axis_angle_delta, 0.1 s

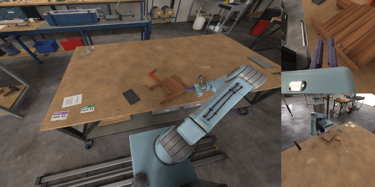R 424 -300 94, 24 94 -25, 97 -25 0, 11. Base. Camera 13 170 675, 60 -12 -79, -20 -98 0

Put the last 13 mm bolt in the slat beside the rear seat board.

position: 0.3 3.0 1.1; rotation: -0.67 0.10 0.74 8.0
base: 0.0 0.0 0.0
